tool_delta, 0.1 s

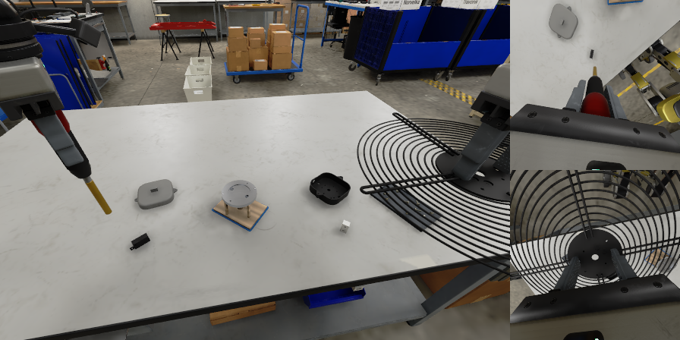R 302 180 224, 0 100 -1, -98 0 -19, 57. L -266 180 261, 0 100 0, 65 0 -76, 35. Base. Head 0 40. Camera 1225, 0 64 77, 100 0 0

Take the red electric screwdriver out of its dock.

R500500500500500500511 L500500499500500500490 B500500500 E499500
